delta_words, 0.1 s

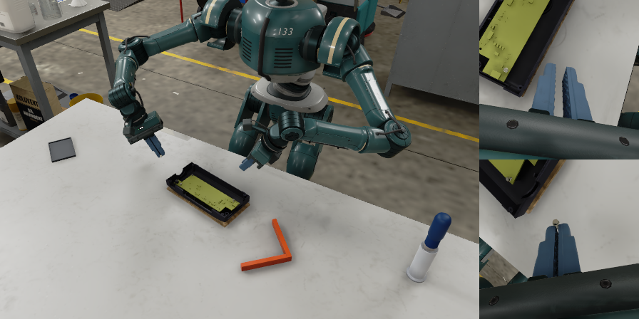R -250 772 959, 42 90 -11, -89 39 -23, 2. L 16 740 864, -54 81 23, 40 0 92, 10. Base. Camera 854, 0 64 77, 100 0 0

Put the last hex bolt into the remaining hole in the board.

R right 54 up 4 away 1 tipnear 15 ccw 14 tipright 4 close 2 L left 26 up 6 away 32 tipaway 1 cw 4 tipleft 2
